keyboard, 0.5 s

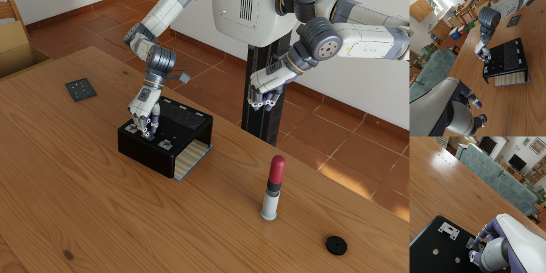R -167 704 815, 4 100 -8, -57 -4 -82, 3, tips 15 34 124, 16 58 125, 7 45 62, -10 43 56, -22 42 51. L 148 540 726, 0 100 0, 100 0 -5, 4, tips 16 -33 124, 16 -61 125, 6 -43 74, -10 -40 66, -22 -40 59. Base. Camera 1611, 0 66 75, 100 0 0

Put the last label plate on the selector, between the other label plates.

R> r3 z6 thumb 0 -1 1 index 0 3 1 middle 0 -3 7 ring 0 -5 6 little 1 -3 5
